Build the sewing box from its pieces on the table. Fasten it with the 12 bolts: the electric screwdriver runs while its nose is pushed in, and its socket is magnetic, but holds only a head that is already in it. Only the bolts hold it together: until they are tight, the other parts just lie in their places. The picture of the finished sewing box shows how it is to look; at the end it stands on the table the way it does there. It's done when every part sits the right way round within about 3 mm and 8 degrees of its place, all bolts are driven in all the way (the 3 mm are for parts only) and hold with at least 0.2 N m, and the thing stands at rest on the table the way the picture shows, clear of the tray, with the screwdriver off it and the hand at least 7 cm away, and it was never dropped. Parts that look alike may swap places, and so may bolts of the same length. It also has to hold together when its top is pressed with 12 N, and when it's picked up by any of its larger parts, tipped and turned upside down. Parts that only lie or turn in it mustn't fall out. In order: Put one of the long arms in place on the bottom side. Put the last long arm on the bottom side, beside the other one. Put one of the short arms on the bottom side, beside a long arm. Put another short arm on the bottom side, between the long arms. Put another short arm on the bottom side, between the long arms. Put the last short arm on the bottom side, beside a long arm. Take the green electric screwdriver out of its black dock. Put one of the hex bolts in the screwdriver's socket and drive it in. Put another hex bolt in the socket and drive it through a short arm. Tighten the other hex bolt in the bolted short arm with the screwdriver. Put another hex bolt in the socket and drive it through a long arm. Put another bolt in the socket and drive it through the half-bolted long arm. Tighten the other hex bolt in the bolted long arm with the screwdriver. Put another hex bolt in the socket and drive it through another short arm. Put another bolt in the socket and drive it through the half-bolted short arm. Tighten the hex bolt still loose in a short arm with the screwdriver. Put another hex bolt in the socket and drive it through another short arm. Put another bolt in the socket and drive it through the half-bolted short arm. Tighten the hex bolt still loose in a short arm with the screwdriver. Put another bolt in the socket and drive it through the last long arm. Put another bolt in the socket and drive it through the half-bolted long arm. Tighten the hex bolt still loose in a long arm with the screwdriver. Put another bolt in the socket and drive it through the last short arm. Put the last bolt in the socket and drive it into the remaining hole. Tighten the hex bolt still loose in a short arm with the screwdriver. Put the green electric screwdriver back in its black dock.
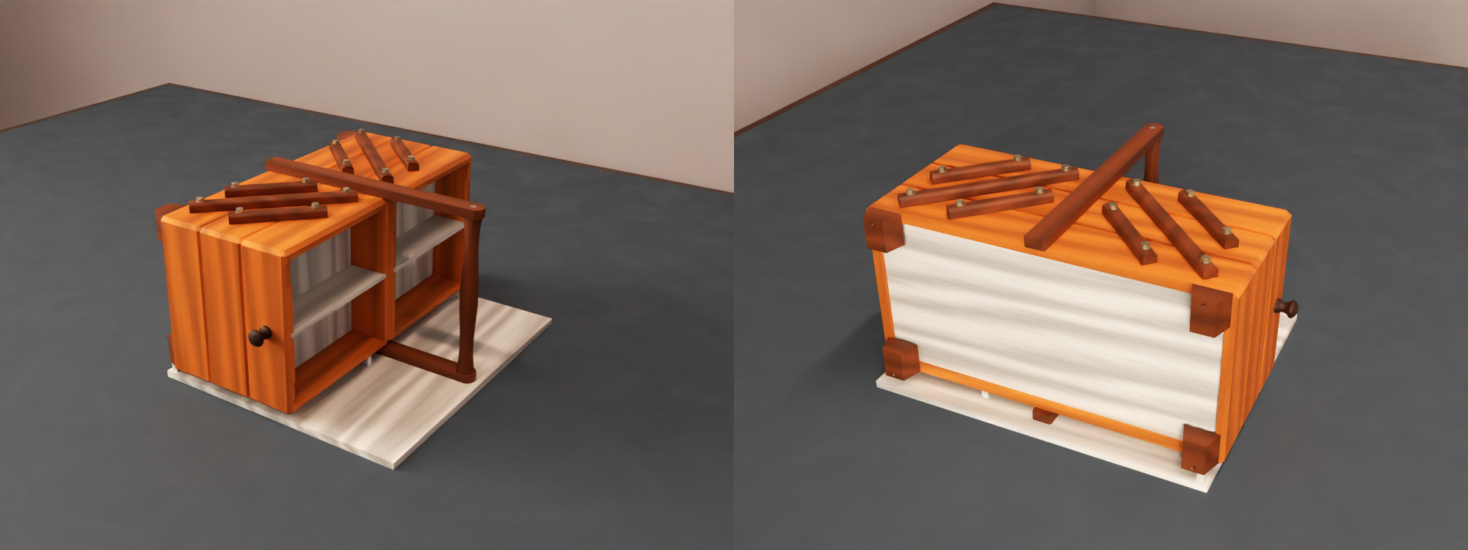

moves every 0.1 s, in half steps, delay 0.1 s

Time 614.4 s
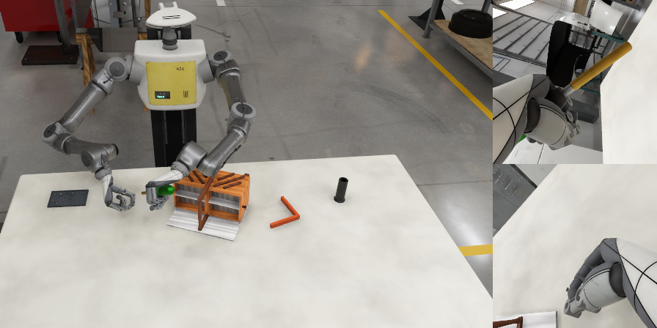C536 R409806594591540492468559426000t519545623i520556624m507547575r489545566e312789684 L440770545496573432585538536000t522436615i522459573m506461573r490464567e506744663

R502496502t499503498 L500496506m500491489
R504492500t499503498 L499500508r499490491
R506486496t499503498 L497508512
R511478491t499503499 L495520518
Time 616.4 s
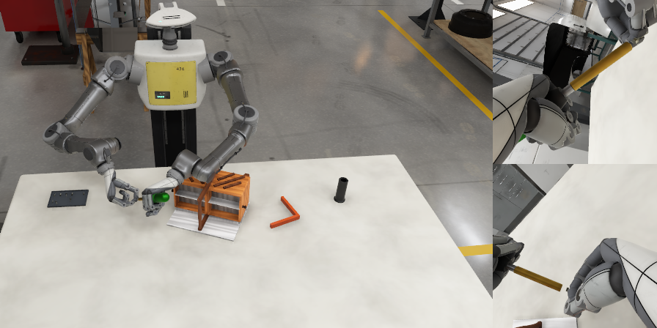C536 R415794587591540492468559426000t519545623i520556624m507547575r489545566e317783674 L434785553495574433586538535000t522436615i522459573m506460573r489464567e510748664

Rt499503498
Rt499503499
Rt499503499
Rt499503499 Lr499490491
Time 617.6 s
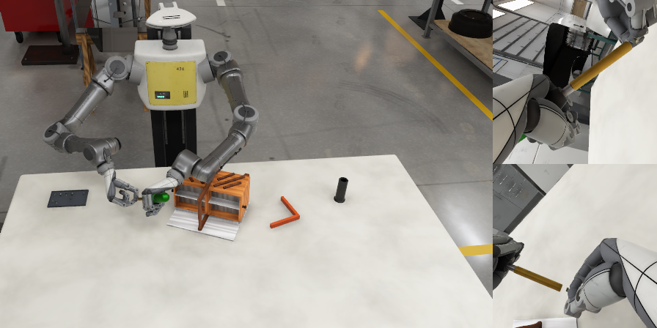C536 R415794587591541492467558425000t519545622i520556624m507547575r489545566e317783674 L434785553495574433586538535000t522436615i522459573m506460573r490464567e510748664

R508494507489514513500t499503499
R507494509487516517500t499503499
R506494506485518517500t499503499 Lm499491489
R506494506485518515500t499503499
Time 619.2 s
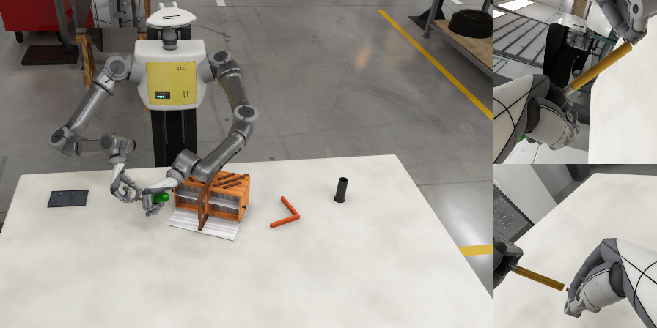C536 R415793586579553468444539427000t519545622i520556624m507547575r489545566e323788673 L434784553495574433586538535000t522436615i522459573m506461573r489464567e510747664

Rt499503499
Rt499503499
Rt499503499 Lm501491489r500489492
Rt499503499
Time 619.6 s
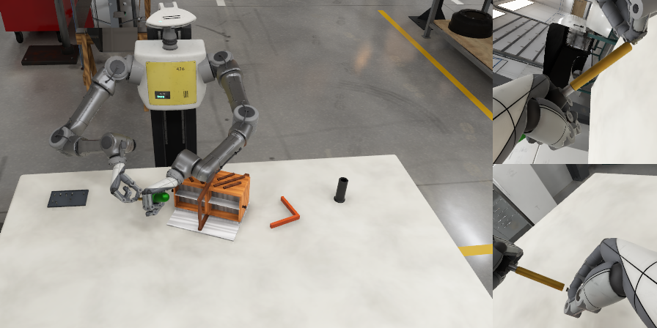C536 R415793586579553468444539427000t519545623i520556624m507547575r489545566e323788673 L434784553495574433586538535000t522436615i522459573m506461573r490464567e510747664

Rt499503499
Rt499503499
Rt499503498
Rt499503498
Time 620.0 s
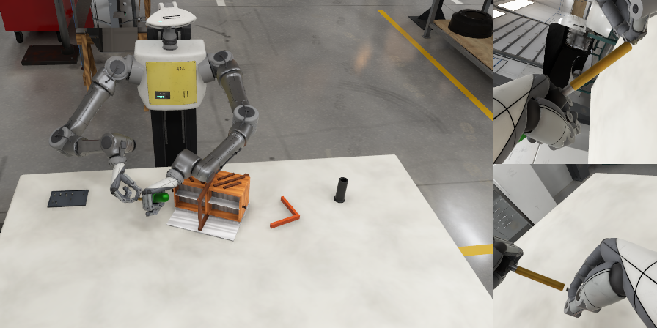C536 R415793586579553468444539427000t519545623i520556624m507547575r489545566e323788673 L434784554495574433586538535000t522436615i522459573m506461573r490464567e510747664

R502496502t499503498 Lm500491489
R504496500t499503499e500492494
R504494498t499503499
Rt499503499
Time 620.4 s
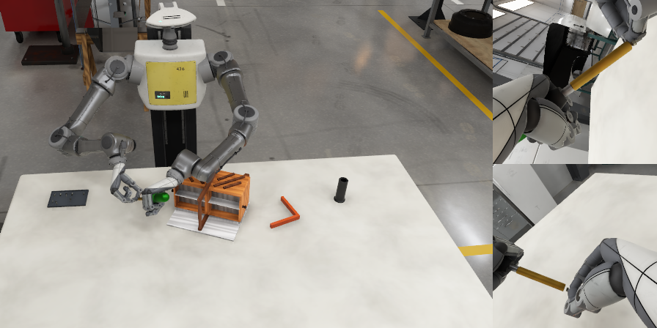C536 R415793586579553468444539427000t519545623i520556624m507547575r489545566e323787673 L434784553495574433586538535000t522436615i522459573m506461573r490464567e510747664

R504494500t499503499 Lm499491489
Rt499503499 Lr498490491
R502494502t499503499
R502494500t499503498
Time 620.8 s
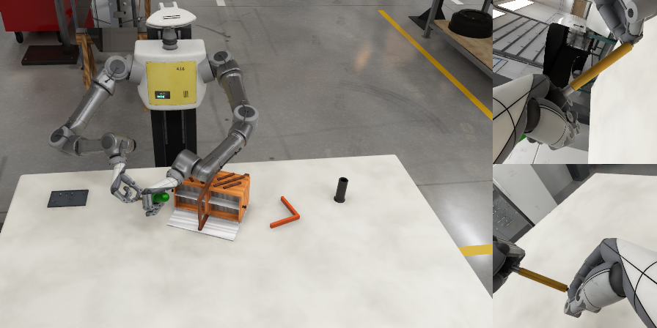C536 R415792585579553468444539427000t519546623i520556624m507547575r489545566e323786672 L434784553495574433586538535000t522436615i522459573m506461573r490464567e510747664

R504494500496502506500t499503498
R504496504491508509500t499503498
R502496504496504504500t499503499
R500496502507492492500t499503499
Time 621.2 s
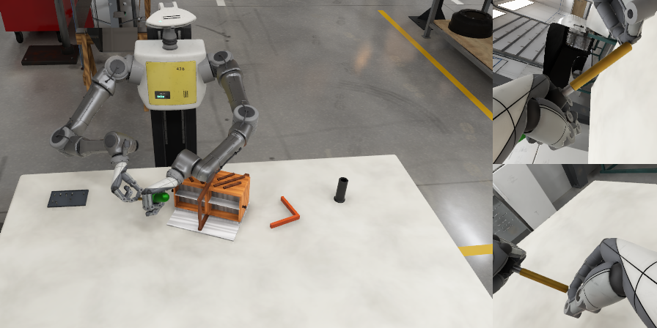C536 R416792585577554466442536427000t519545623i519557624m507547575r489545566e325787672 L434784554495574433586538535000t522436615i522459573m506461573r489464567e510747664

R500496500513486487500t499503499 Lm500491489
R500496502511488489500t499503498 Lr500490491
R502496504504496494500t499503498
R504498504496504502500t499503499
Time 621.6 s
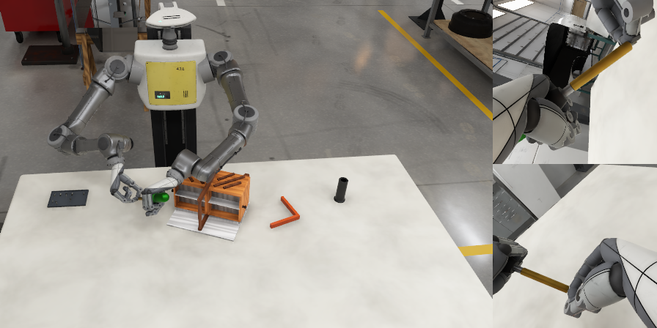C536 R416792585582551474449544426000t519545622i519557624m507547575r489545566e322785672 L434784554495574433586538535000t522436615i522459573m506461573r490464567e510747664

R506498502493506508500t499503499
R506500502493506508500t499503499
R504500502496504504500t499503499
R500500500t499503499
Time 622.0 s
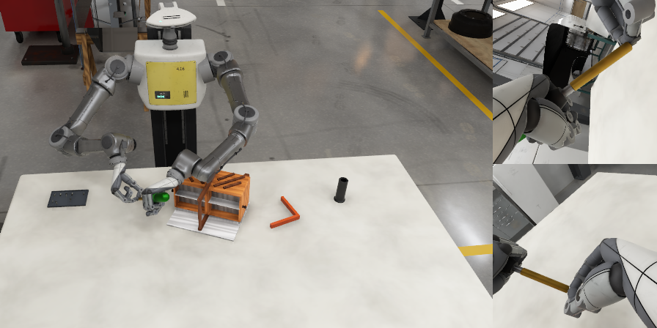C536 R416792585579553469445539427000t519545623i520557624m507547575r489545566e324787672 L434785554495574433586538535000t522436615i522459573m506461573r490464567e510748664

Rt499503499 Lm501491489
R500496500t499503498
R500496502t499504498
R500494502t499504498 Lr499489492
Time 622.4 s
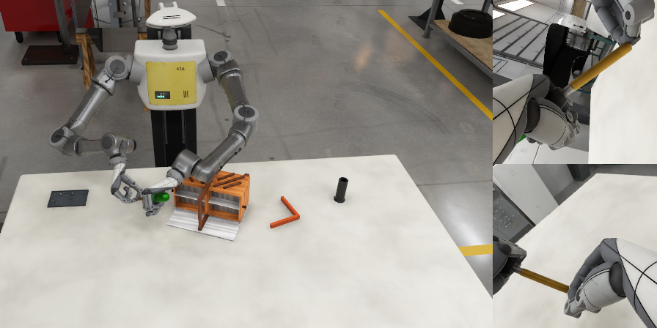C536 R416792585579553469445539427000t519545623i520556623m507547575r489545566e324786672 L434784554495574433586538535000t522436615i522459573m506461573r490464567e510748664

R500494504498502504500t499504499
R502494506494506506500t499504499 Lm500491489
R506494506491510509500t499504498
R508496507489512511500t500503498
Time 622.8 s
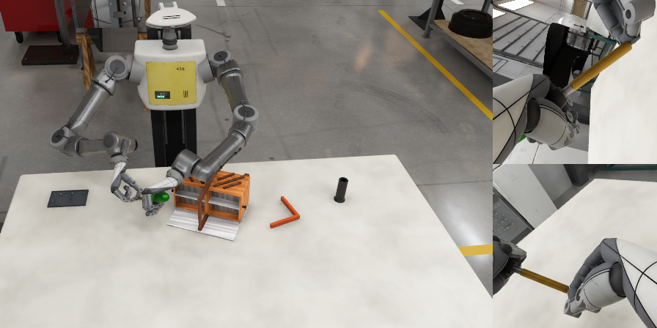C536 R415792585574556462439532428000t519545623i519557624m507547575r489545566e325787672 L434784554495574433586538535000t522436615i522459573m506461573r490464567e510747664

Rt500503498
R504500502502496498500t500503498
R500500498511488489500t500503499e484488499 Lm499491489
R498502498517482481500t500504499
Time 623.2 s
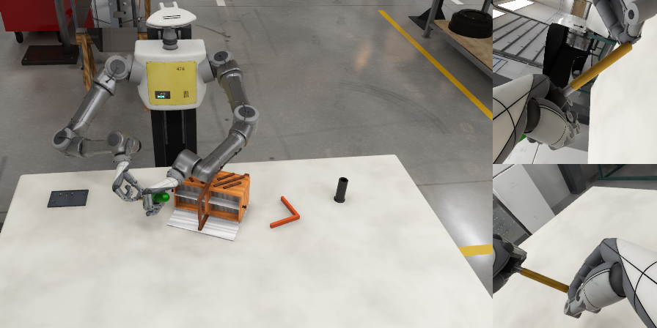C536 R416792585578554467443538427000t519545623i520556624m507547575r489545566e325787671 L434785554495574433586538535000t522436615i522459573m506461573r490464567e510748664

R498500498517482481500t500504499
R498498498513486485500t499504499
R500496500504494494500t500504498
R502496504496502506500t500504498
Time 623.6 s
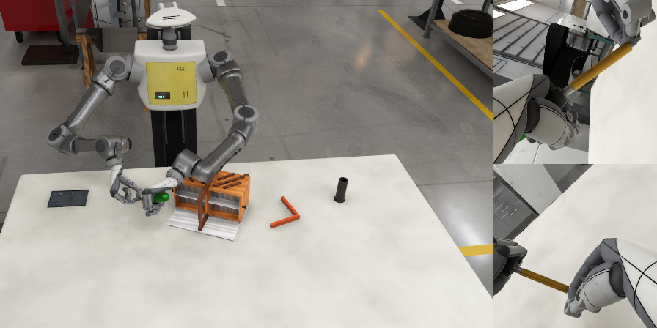C536 R416792585584549477453548426000t519545623i520556624m507547575r489545566e321785672 L434784553495574433586538535000t522436615i522459573m506461573r490464567e510748664

R502498506491508511500t500504498
R501500508489512511500t500504498 Lm500491489r498490491
R499502510491510507500t500504498
R499504510t500504498
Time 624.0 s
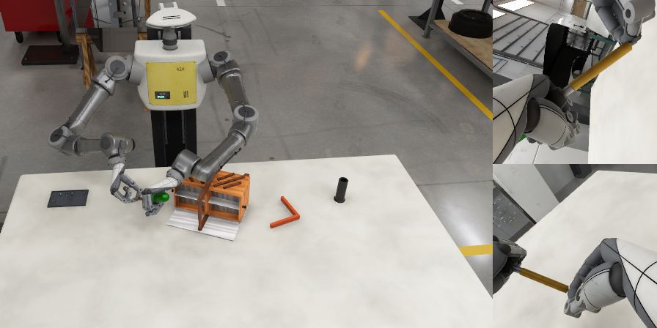C536 R415793585579553469445539427000t519545623i519557624m507547575r489545566e323787673 L434785554495574433586538535000t522436615i522459573m506461573r489464567e510747664

Rt500504498
Rt500503498 Lr499490491
Rt500503498
Rt500504498 Lm501491489
R500498504t500504498
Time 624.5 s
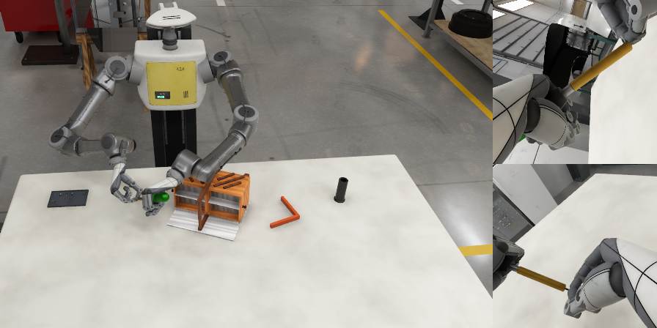C536 R415793586579553468444539427000t519545623i519557624m507547575r489545566e323787673 L434784554495574433586538535000t522436615i522459573m506461573r489464567e510748664

Rt500504498
Rt500504498 Lr500490491
Rt500504499
Rt500504499
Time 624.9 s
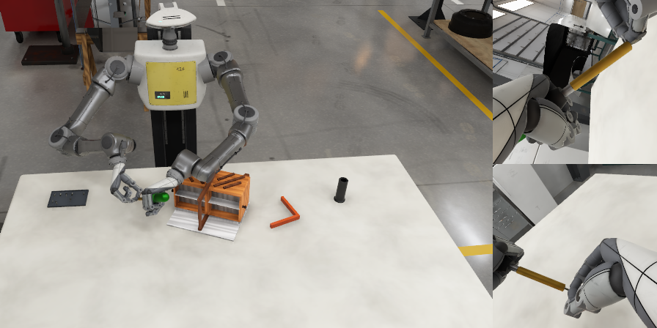C536 R415793586579553468444539427000t519545623i519557624m507547575r489545566e323787673 L434784554495574433586538535000t522436615i522459573m506461573r490464567e510748664

Rt500504498 Lm500491489
Rt500503498
Rt500503498
Rt500504498
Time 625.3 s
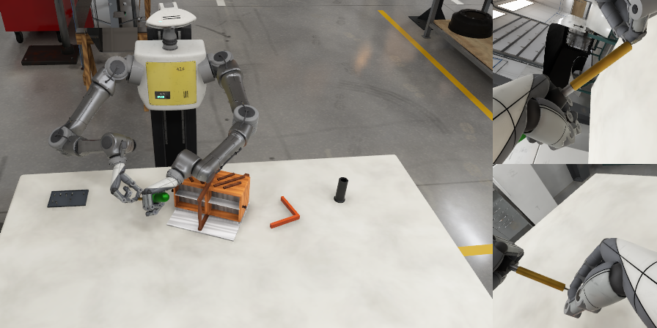C536 R415793586579553468444539427000t519545623i519557624m507547575r489545566e323787673 L434784554495574433586538535000t522436615i522459573m506461573r490464567e510748664

Rt500504498
Rt500504498 Lm499491489
Rt500504498
Rt500504498 Lr499489492
Rt500504498
Rt500504498
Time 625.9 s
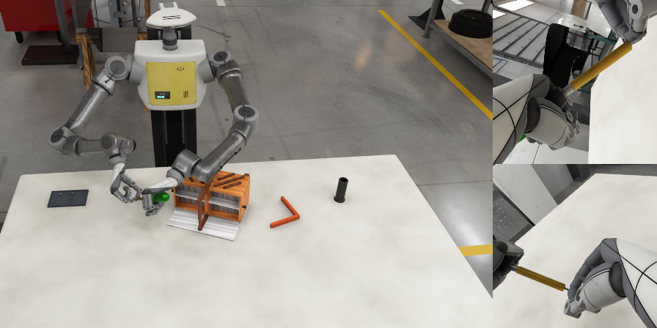C536 R415793586579553468444539427000t519545623i519557624m507547575r489545566e323787673 L434784554495574433586538535000t522436615i522459573m506461573r490464567e510748664

Rt500504498
Rt500504498
Rt500504498
Rt500504498 Lr498490491
Rt500504498 Lm500491489
Rt500504498
Rt500504498
Rt500504498
R502498502t500503499
Rt500502500i500499500 Lr499490491
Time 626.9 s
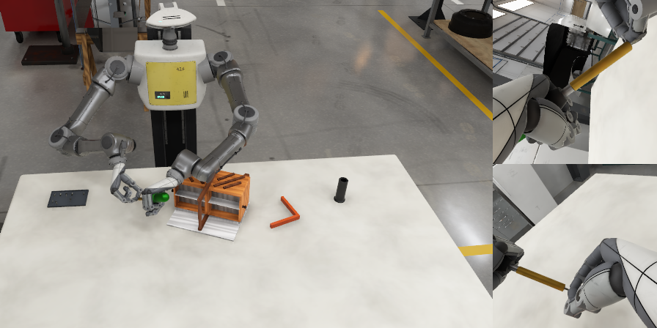C536 R415793586579553468444539427000t519545623i519557624m507547575r489545566e323787673 L434784554495574433586538535000t522436615i522459573m506461573r489464567e510747664

Rt500499500i500501500 L502494504
R500500506 L504488498
R495504510t500500499i500499500 L508482495r500489492
R491506511500496502500t500499500i499500500 L514478495498500498500m501491489
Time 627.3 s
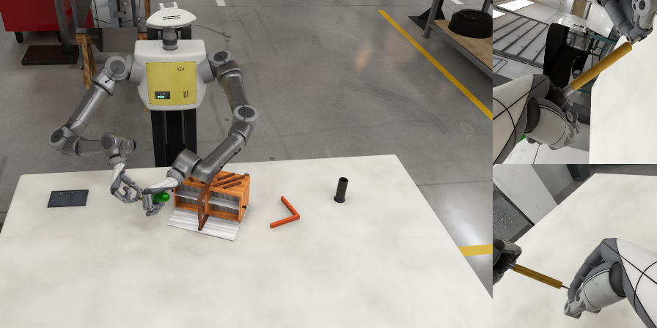C536 R415794587579553468444539427000t519544623i520557624m507547575r489545566e322788674 L434783552495574433586538535000t522436615i522459573m506461573r490464567e509748664

R485508511500492502500t499496500i499504500m500500502r500499503 L520474499496502496500
R471510512502478506500t499494500i499507500r500499504e455470513 L527464520491508491500
R455514513503460512500m499500502 L533454544481514487500
R445516518503448516500i500503500m499500502r500500502 L542446563475518482500
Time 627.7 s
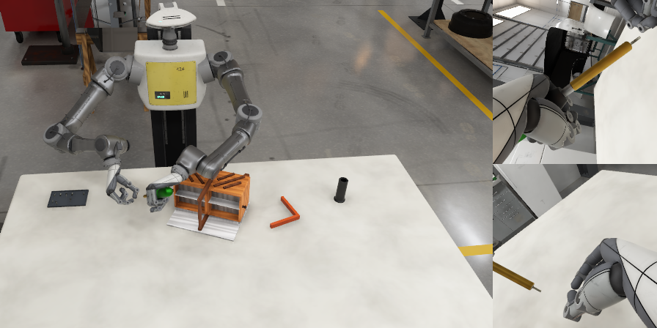C536 R408798589580557483456537419000t518539622i519563624m507547577r489544570e313782677 L440776555495568427590535527000t522436615i522459573m506461573r490464567e518745666

R437516520501440518500m500500502 L545444571473520478500r499490491
R435516518499438518500m500500502r500500501 L547444575471522478500m500491489
R435516516499438518500m500500502 L545446575471522480500
R437516518497438520500 L547444573469522482500
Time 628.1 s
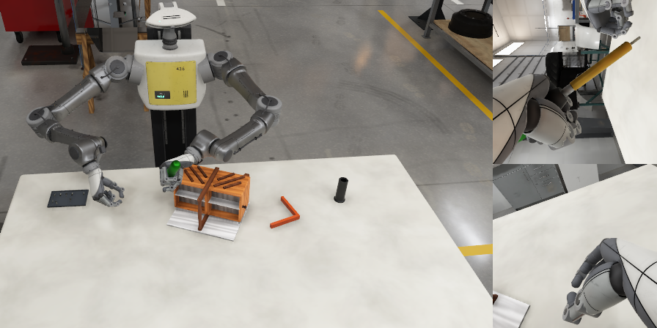C536 R392803596569569521496533406001t518538622i519564624m507547579r489544571e300765680 L450761571492548413598522503000t522436615i522459573m506461573r490464567e537740675

R439514520493438518500 L549446573469522484500m499491489
R440514522491436517500 L553452576467524486500
R442516524489436515500 L555462578463524486500
R444516524487438515500 L557478576461524485500
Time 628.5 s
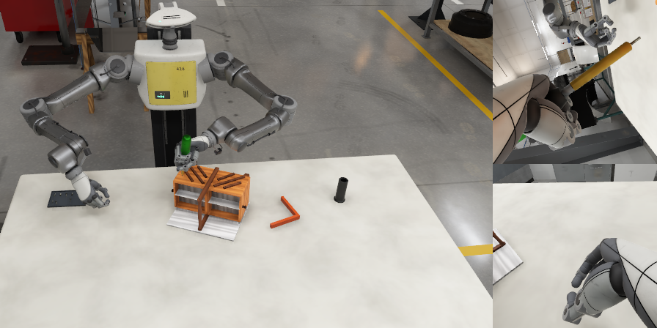C536 R379808600549578540531528409001t518538622i519564624m507547580r489544571e297757679 L459751584482528406598510484000t522436615i522459573m506461573r490464567e552751689

R442516524485438513500 L557494574463524488500r498490491
R440518522485436511500 L546506559470520492500
R440518522485436511500 L528514538480512497500
R440518524483438509500 L511516519488506499500
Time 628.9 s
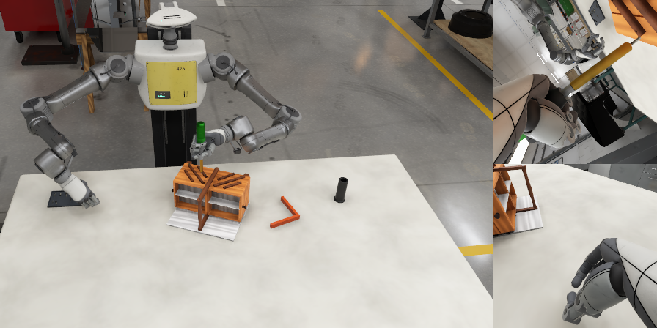C536 R365812605521586546567522429001t518538622i519564624m507547580r489544571e298757678 L468750597470509405595498469000t522436615i522459573m506461573r489464567e556771703

R440518526482438505500 L501510508
R438520528482438503500 Lm500491489
R438522528482436503500 Lr499489492
R440524528482436501500
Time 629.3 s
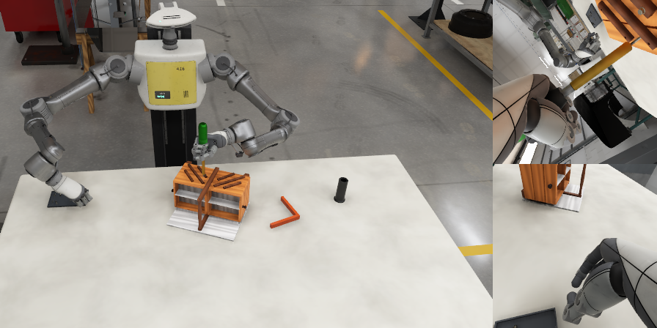C536 R350818610497593535594514470001t518538622i519564624m507547580r489544571e297758679 L468751597469506405595497469000t522436615i522459573m506461573r490464567e555774704

R442524528482438497500 L500498502
R442522528484442497500
R446518527486446495500
R461512519490460495500
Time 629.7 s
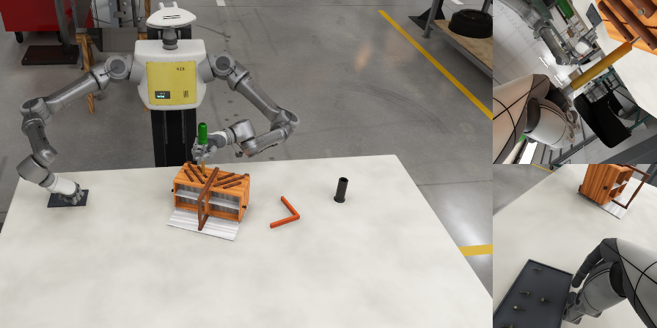C536 R338823615489597520599509509001t518538622i519564624m507547580r489544571e296759682 L468751597469506405595497469000t522436615i522459573m506461573r490464567e555774704

R477508513496476500500 Lr500490491
R489502507
R498498504500496500500
Lm501491489
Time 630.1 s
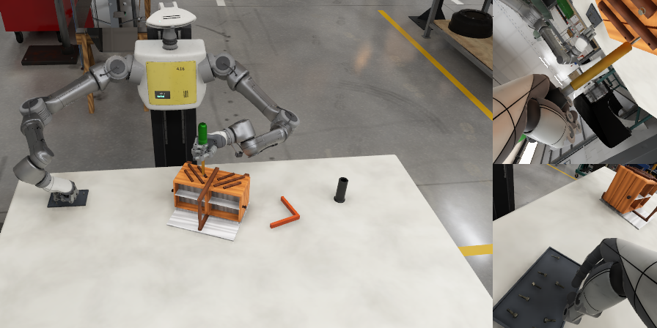C536 R336824616488598518598509516001t518538622i519564624m507547580r489544571e295759682 L468752597469506405595497469000t522436615i522459573m506461573r490464567e555774704

hold
R502498502
Lm500491489
Li501493487
Lr499489492
hold
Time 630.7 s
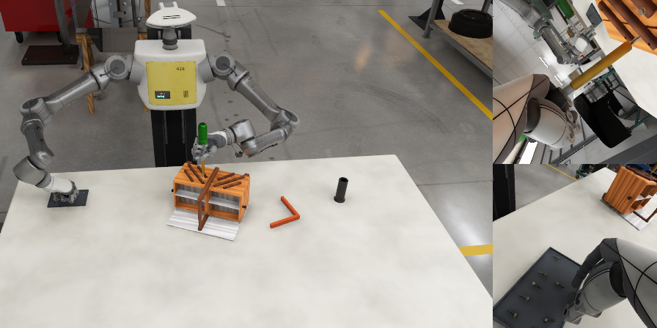C536 R336824616488598519598509517001t518538622i519564624m507547580r489544571e296759682 L468751597469506405595497469000t522436615i522459572m506461573r490464567e555774704

hold
hold
Lr498490492
Lm499491489
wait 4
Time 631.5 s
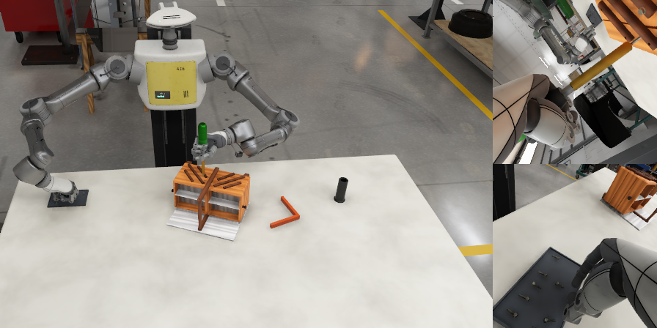C536 R336824616488598519598509517001t518538622i519564624m507547580r489544571e296759682 L468751597469506405595497469000t522436615i521459573m506461573r490464567e555774704

Li500492488
Lm500491489
hold
hold
hold
Lr500490491
Li501492488
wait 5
Rt500501500
R502500506500502500500i500499500 L500498498
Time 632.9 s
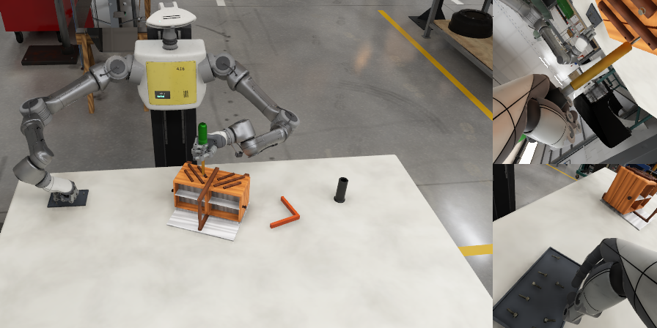C536 R336824616488598519598509517001t518538622i519564624m507547580r489544571e296759682 L468751597469506405595497469000t522436615i522459573m506461573r490464567e555774704

R501502510t500503499i500498499m500500498r500500498 L498498494r499489492
R505508518500502500500i500497499m500500497r500500497e491498509 L497500492
R508514527498504500500 L499500490m501491489
R506514524500504500500m500500498r500500498 L499502492
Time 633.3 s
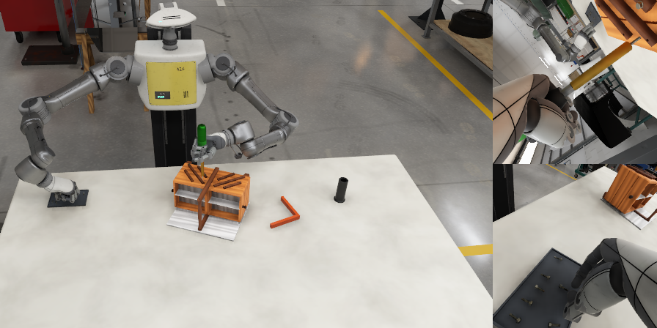C536 R337826619488598518599509514000t518541622i519561623m507547577r489544569e293759685 L467752595469506405595497469000t522436615i522459573m506461573r490464567e554775702

R505512518500504500500t500498501i500501501m500500502r500500502 L498500494
R503510508t500499501i500500501r500500503 L500504496m500491489
R500506504 L502504500
Rm500501502 L504502502r498490492
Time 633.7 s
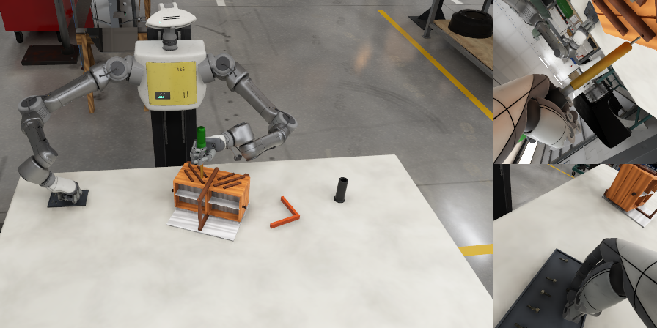C536 R337829621489598519599509513000t518540622i519562624m507546579r489544571e292760686 L467753594469506405595497469000t522436615i522459573m506461573r490464567e552776701

L506498504
R502498502 L502498504
L496498506
L498498502
